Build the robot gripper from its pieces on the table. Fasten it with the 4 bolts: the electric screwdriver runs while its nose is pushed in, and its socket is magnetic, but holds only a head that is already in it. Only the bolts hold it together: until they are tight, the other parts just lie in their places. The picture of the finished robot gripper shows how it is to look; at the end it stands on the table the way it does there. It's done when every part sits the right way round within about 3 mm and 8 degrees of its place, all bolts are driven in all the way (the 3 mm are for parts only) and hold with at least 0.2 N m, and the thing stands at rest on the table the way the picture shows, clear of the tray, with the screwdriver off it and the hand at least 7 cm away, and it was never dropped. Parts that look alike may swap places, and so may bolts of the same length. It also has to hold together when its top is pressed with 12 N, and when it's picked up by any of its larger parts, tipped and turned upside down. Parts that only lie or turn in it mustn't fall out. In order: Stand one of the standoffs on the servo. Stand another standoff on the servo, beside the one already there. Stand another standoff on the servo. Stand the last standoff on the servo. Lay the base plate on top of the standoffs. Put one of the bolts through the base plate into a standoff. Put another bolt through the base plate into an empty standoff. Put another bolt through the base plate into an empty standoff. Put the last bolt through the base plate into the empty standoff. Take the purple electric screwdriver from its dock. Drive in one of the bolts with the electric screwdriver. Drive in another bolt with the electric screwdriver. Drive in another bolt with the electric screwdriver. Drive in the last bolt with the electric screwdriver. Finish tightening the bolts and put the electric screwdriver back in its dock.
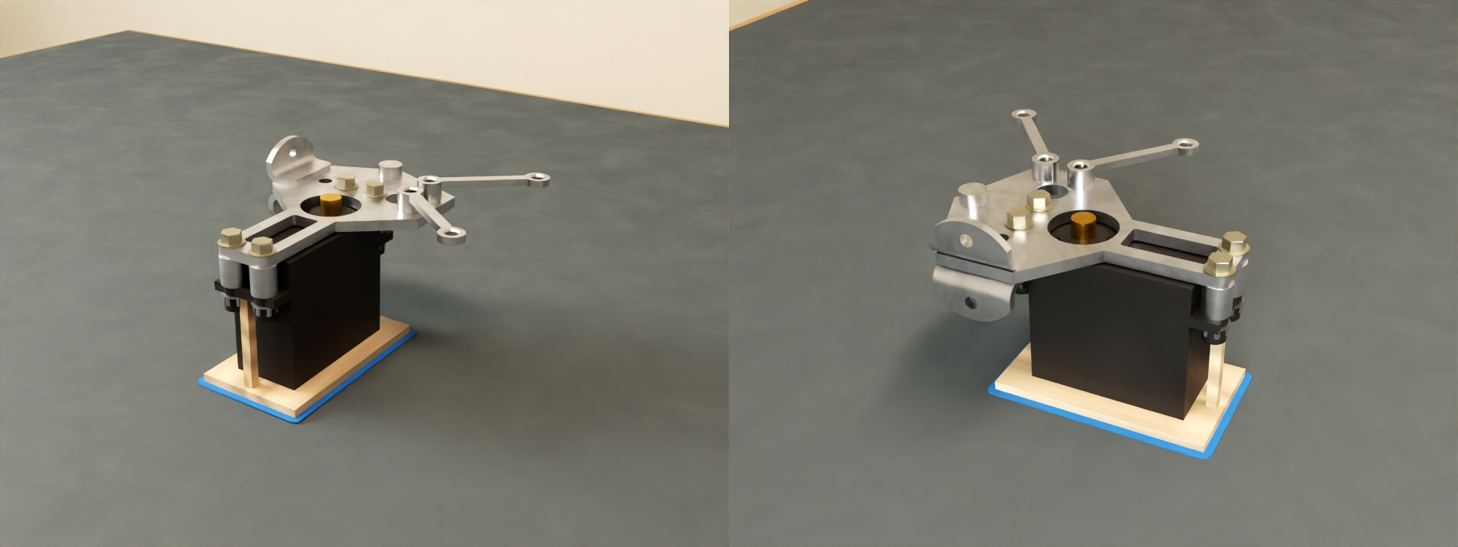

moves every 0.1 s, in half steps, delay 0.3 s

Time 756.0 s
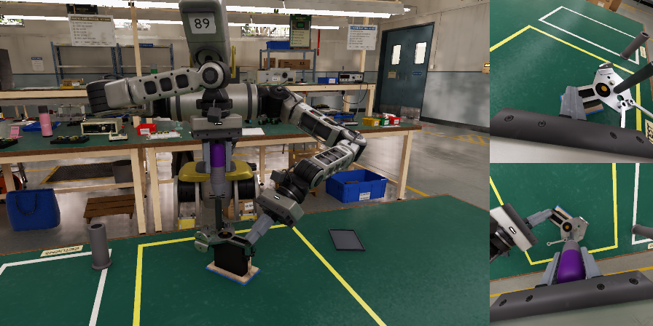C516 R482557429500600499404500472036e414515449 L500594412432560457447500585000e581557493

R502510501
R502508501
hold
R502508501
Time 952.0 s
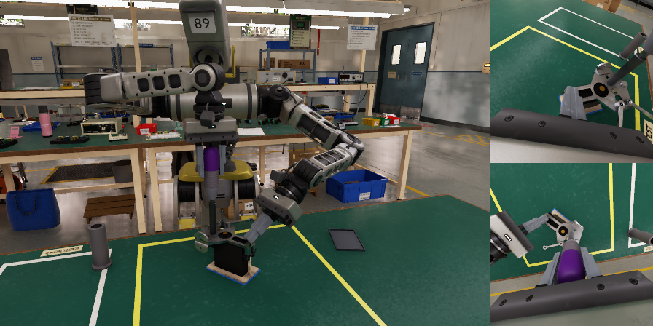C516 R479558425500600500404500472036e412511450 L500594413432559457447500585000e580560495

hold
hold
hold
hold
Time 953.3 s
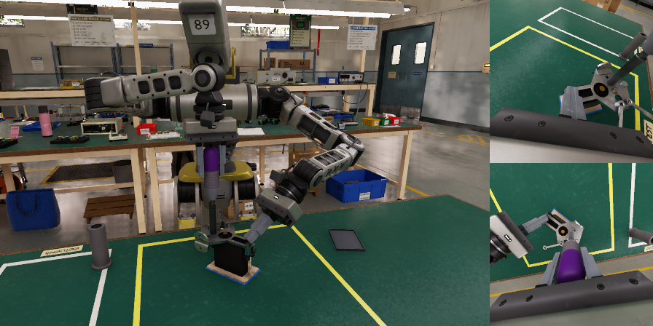C516 R479558426500600500404500472036e412514450 L500594413432559457447500585000e580561495

hold
R501500498
R503490499
R503486499
R503480502
R508480507
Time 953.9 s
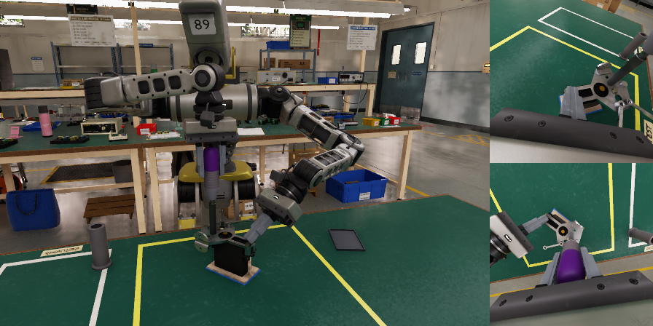C516 R479558426500600500404500472036e412513450 L500594413432559457447500585000e580561495

R512490512
R512500514
R513504517
R509506512
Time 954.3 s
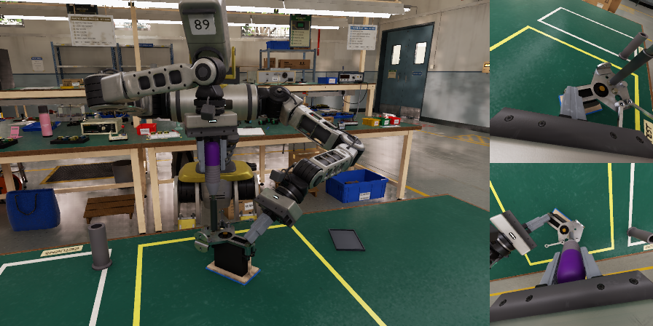C516 R480555426500600500404500472036e413512450 L500594413432559457447500585000e580561495

R504506505
hold
hold
hold
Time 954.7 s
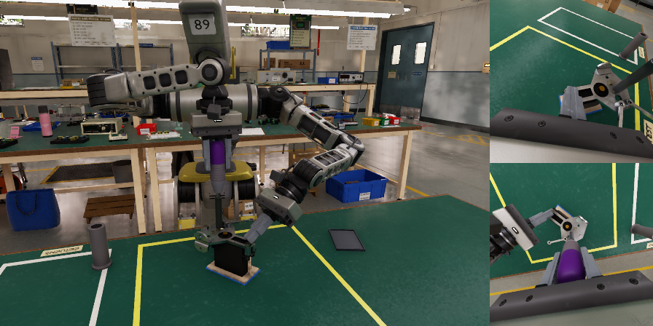C516 R482555430500600500404500472036e414512450 L500594413432559457447500585000e580561495

hold
hold
hold
hold
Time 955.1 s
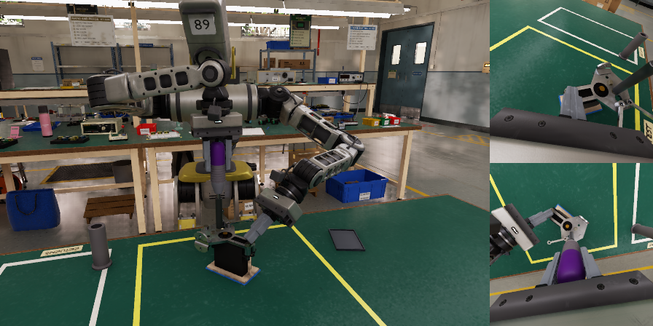C516 R483556430500600500404500472036e414512450 L500594413432559457447500585000e580561495

hold
R500504500
R500508500
R499510497
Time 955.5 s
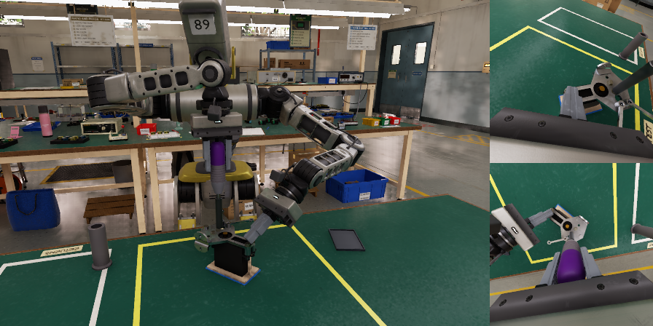C516 R483556430500600500404500472036e414512450 L500594413432559457447500585000e580561495

R499512497
hold
L501520503
hold
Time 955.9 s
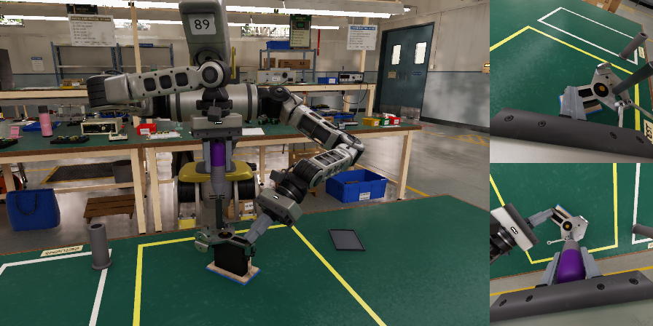C516 R482557430500600500404500472036e414513450 L500594413432559457447500585000e580561495

hold
R503510499
hold
R503506499
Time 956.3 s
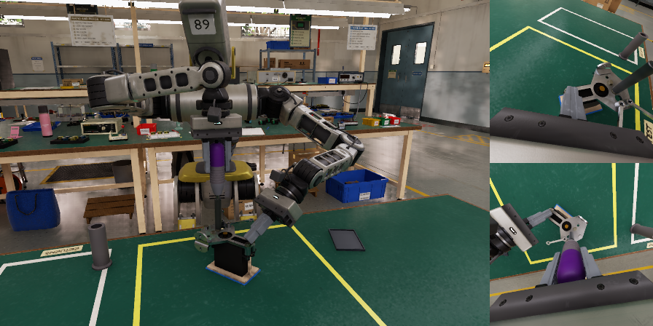C516 R482557430499600500404499472036e414513450 L500594413432559457447500585000e580561495

hold
R504508498
hold
R503508499
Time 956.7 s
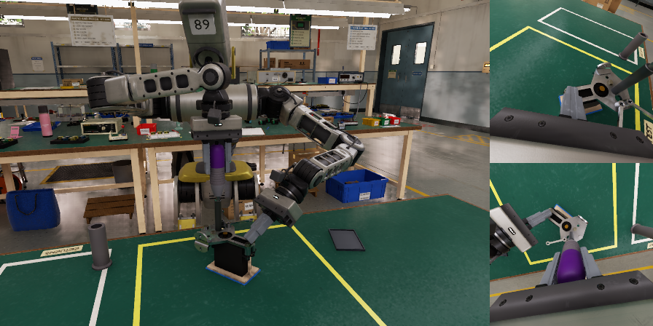C516 R482558430499600500404499472036e414513450 L500594413432559457447500585000e580561495

hold
hold
hold
hold
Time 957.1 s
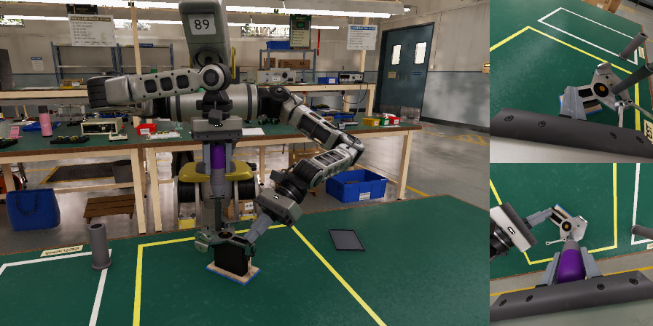C516 R482558430499600499404499471036e414513450 L500594413432559457447500585000e580561495

hold
hold
hold
hold
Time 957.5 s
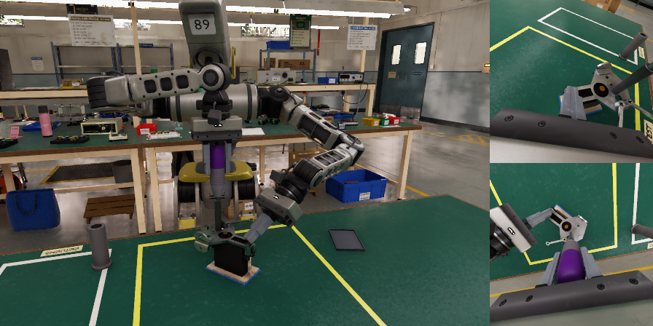C516 R482558430499600499404499472036e414513450 L500594413432559457447500585000e580561495

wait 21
R502500497
R501492498
R501486498
R501480498
R496482491 L501518503
R491492481
R485498475
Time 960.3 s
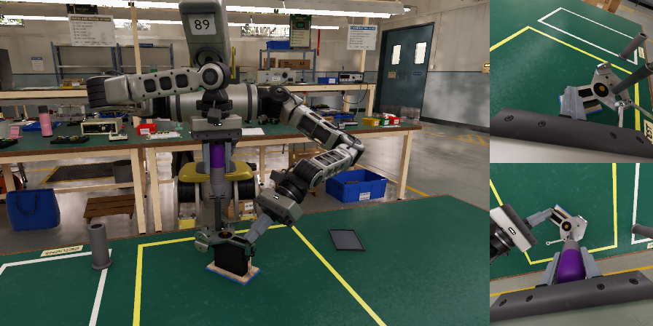C516 R482557430500600500404500472036e414513450 L500594413432559457447500585000e580561495

R485500477
R492504486
R499506495
hold
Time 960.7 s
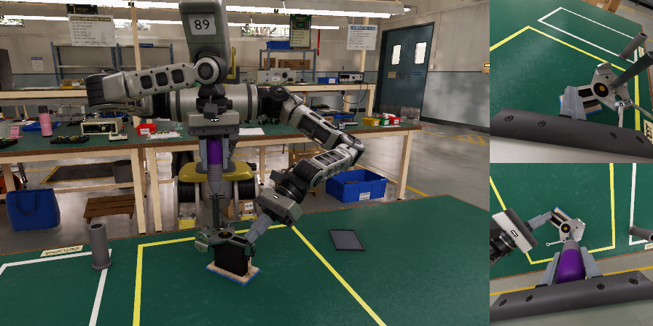C516 R480554427500600500404500472036e413512450 L500594413432559457447500585000e580561495

R501500498
hold
hold
hold
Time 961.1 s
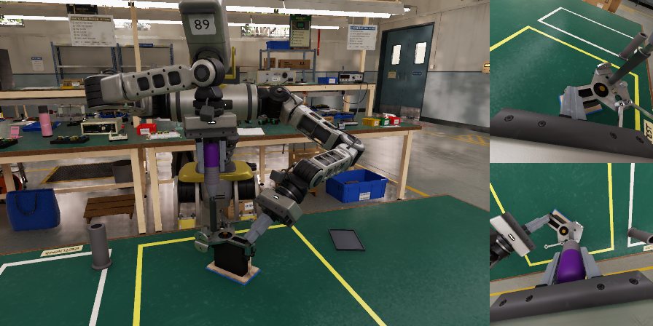C516 R479555425500600500404500472036e413513450 L500594413432559457447500585000e580561495

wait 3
R501504498
R501508498
R500510500
R500512500
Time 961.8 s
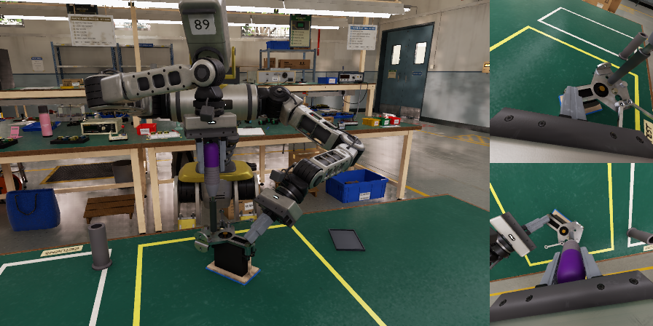C516 R479555425500600500404500472036e413513450 L500594413432559457447500585000e580561495

hold
R499508497
hold
R502508497
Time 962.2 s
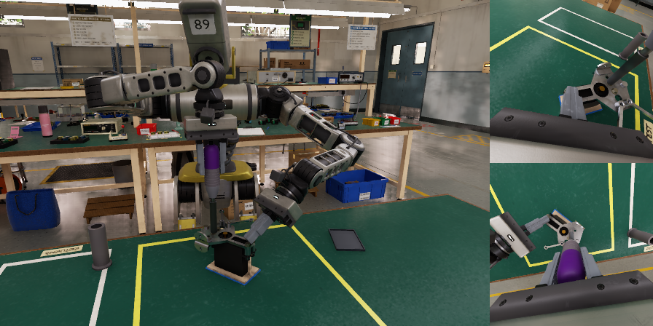C516 R479557425500600499404500472036e413513450 L500594413432559457447500585000e580561495

R502504497
R502506497
hold
R502508497
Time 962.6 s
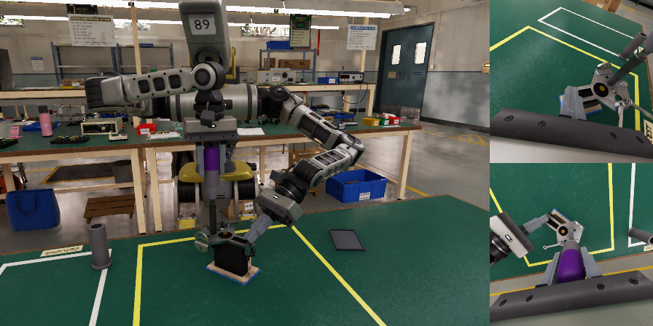C516 R479557425500600500404500472036e413513450 L500594413432559457447500585000e580561495

hold
hold
R502508497
hold
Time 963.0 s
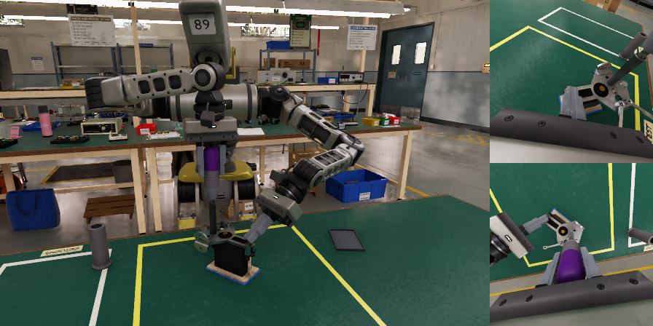C516 R479558425499600501404500472036e413514450 L500594413432559457447500585000e580561495

hold
hold
hold
hold
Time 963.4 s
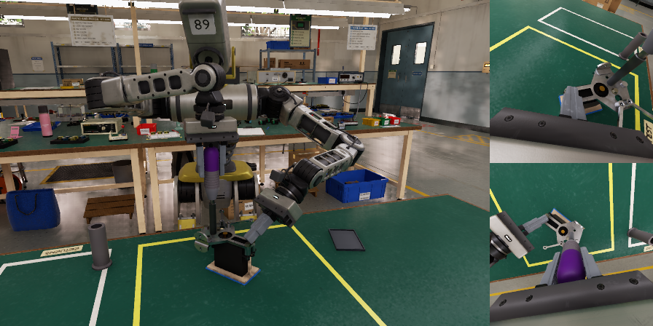C516 R479558425499600500404500472036e413514449 L500594413432559457447500585000e580561495

Re497516498
hold
hold
L501520503
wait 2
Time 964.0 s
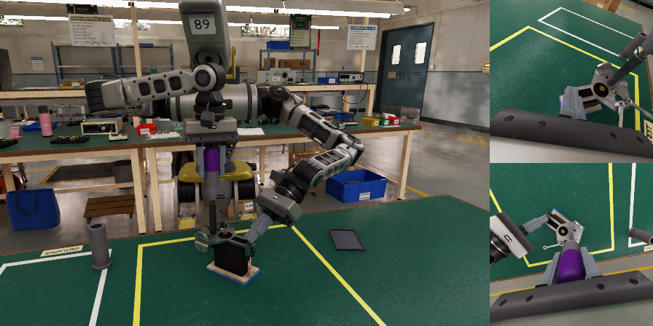C516 R479558425499600500404500472036e413515449 L500594413432559457447500585000e580561495

hold
hold
hold
hold
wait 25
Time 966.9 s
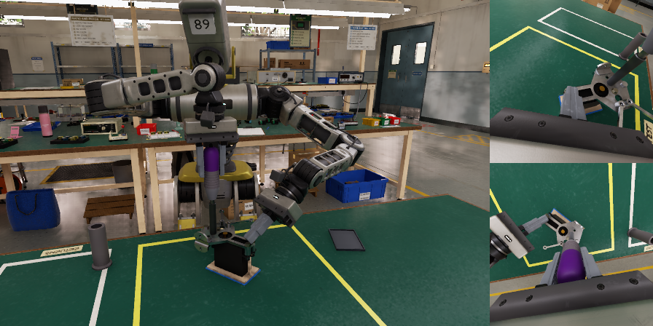C516 R479558425499600500404500472036e413515449 L500594413432559457447500585000e580561495

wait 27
R502502497
R504496498
R502488497
R501482498
R503478502
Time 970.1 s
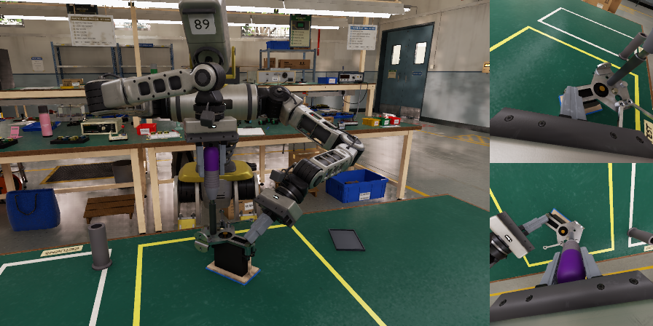C516 R479557425499600500404500472036e413515449 L500594413432559457447500585000e580561495

R508486510
R511496516 L501518503
R512502519
R511504513
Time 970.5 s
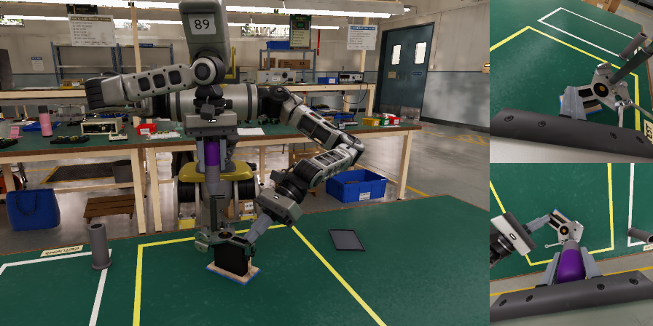C516 R480554426500600500404500472036e413514449 L500594413432559457447500585000e580561495

R506504506
R502504501
hold
hold
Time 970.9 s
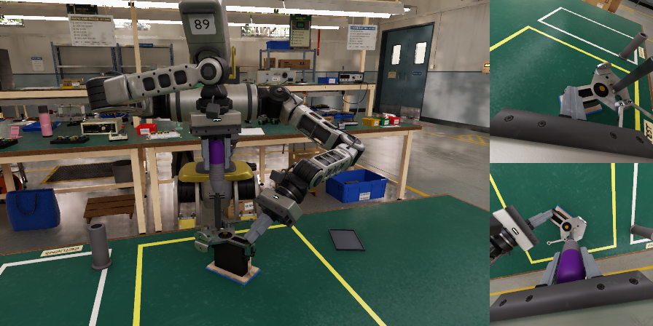C516 R482555429500600500404500472036e414514449 L500594413432559457447500585000e580561495

hold
hold
hold
hold
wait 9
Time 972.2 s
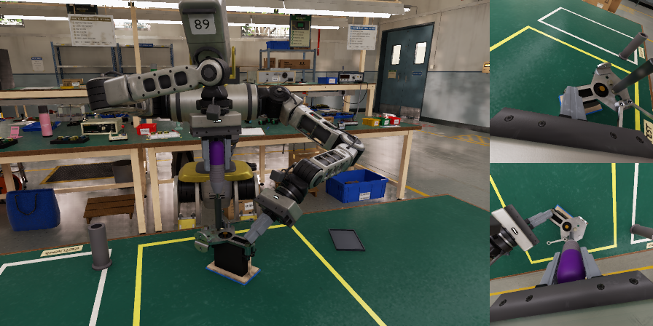C516 R482555429500600500404500472036e414514449 L500594413432559457447500585000e580561495

R501502498
R501508498
R500510500
R500510500
R501512498
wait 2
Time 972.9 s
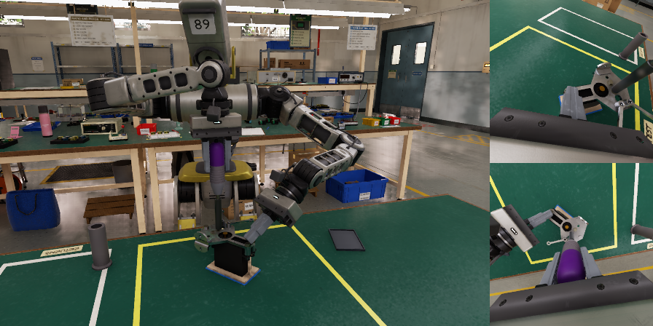C516 R482556429500600499404500472036e414514449 L500594413432559457447500585000e580561495

R501508498
hold
R501504498
R501506498
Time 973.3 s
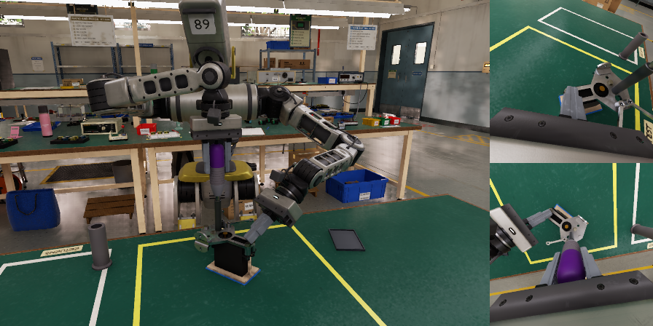C516 R482557429500600500404500472036e414515449 L500594413432559457447500585000e580561495

R502508497
hold
hold
R501508498
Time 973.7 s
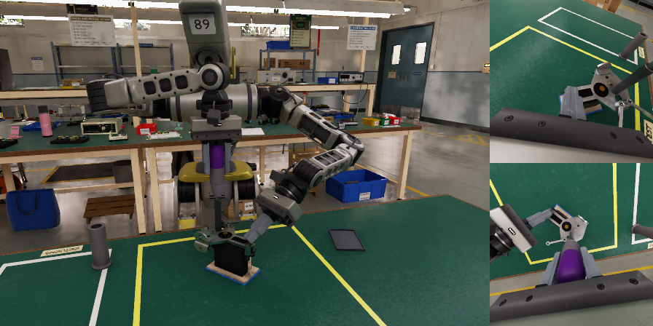C516 R482558430500600500404500472036e414515449 L500594413432559457447500585000e580561495

hold
hold
hold
hold
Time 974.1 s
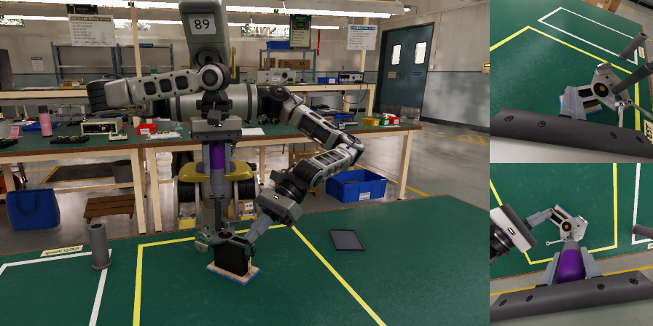C516 R482558430500600500404500471036e414515449 L500594413432559457447500585000e580561495

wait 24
R500502496
R500496496
R500488496
R499484497
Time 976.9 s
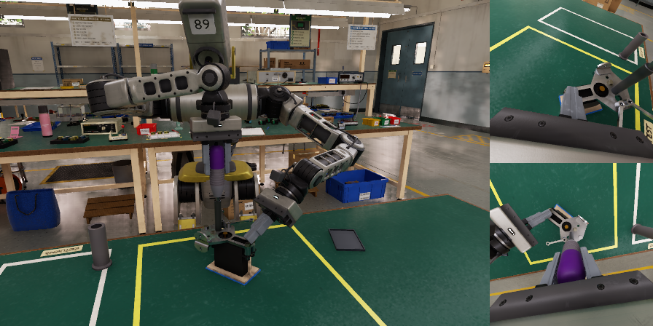C516 R482558430500600500404500472036e414515449 L500594413432559457447500585000e580561495

R497480494
R494486487
R490494482
R489502480
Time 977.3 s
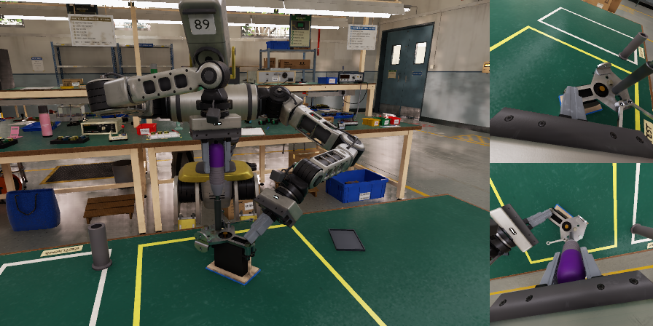C516 R482556429500600501404500472036e414514449 L500594413432559457447500585000e580561495

R491506483
R496506491
hold
hold
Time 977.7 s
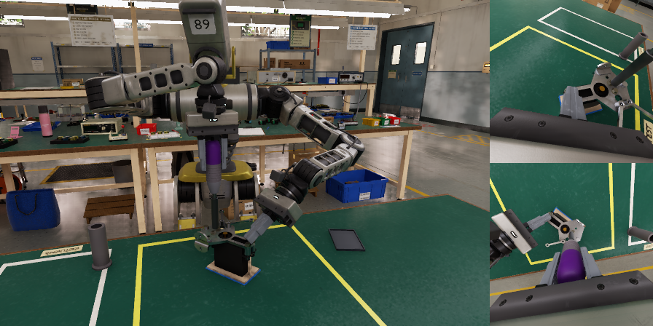C516 R480555426500600500404500472036e413514449 L500594413432559457447500585000e580561495

hold
hold
hold
hold
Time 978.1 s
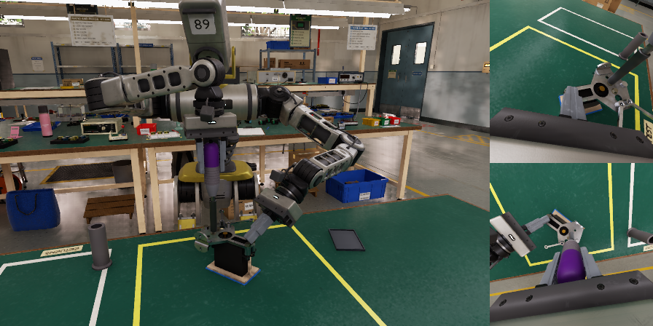C516 R479555425500600500404500472036e413514449 L500594413432559457447500585000e580561495

hold
hold
R499502497
R499508497
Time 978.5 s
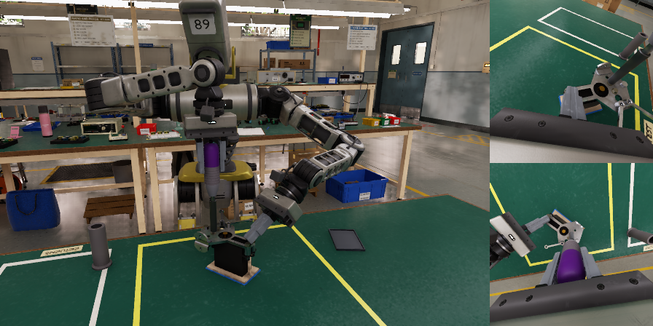C516 R479555425500600500404500472036e413514449 L500594413432559457447500585000e580561495

R500510500
R500510500
R501512498
hold
hold
